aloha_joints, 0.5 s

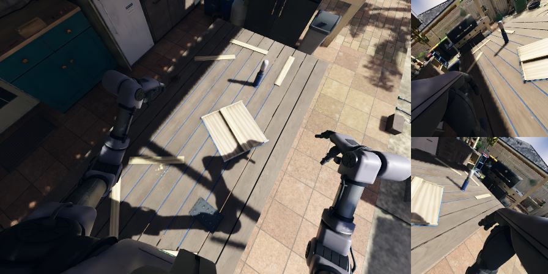R joints 17 28 107 32 -85 0, 545 -385 987, 0 1 -100, 98 17 0, 96, tips 15 -12 123, 26 105 124, 5 106 125, -16 106 122, -40 102 103. L joints 17 28 107 32 -86 0, 544 384 989, 0 0 -100, -99 17 0, 30, tips 15 -15 108, 24 -77 110, 5 -43 74, -11 -40 66, -27 -38 59. Torso joints 578. Base. Head 20 69. Camera 213 19 1585, 34 12 -93, 33 -94 0
[0.305, 0.489, 1.871, 0.564, -1.493, -0.004, 0.31, 0.015, -0.015, 0.108, 0.024, -0.077, 0.110, 0.005, -0.043, 0.074, -0.011, -0.040, 0.066, -0.027, -0.038, 0.059, 0.305, 0.489, 1.866, 0.563, -1.486, -0.007, 1.00, 0.015, -0.012, 0.123, 0.026, 0.105, 0.124, 0.005, 0.106, 0.125, -0.016, 0.106, 0.122, -0.040, 0.102, 0.103, 0.578, 0.000, 0.000, 0.000, 0.341, 1.200]

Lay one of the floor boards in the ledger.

[0.084, 0.493, 2.051, 0.431, -1.440, 0.200, 0.31, 0.016, -0.015, 0.109, 0.024, -0.077, 0.110, 0.005, -0.043, 0.074, -0.011, -0.040, 0.067, -0.027, -0.038, 0.059, 0.305, 0.489, 1.866, 0.563, -1.486, -0.007, 1.00, 0.015, -0.012, 0.123, 0.026, 0.105, 0.124, 0.005, 0.106, 0.125, -0.016, 0.106, 0.122, -0.040, 0.102, 0.103, 0.578, 0.000, 0.000, 0.000, 0.341, 1.200]
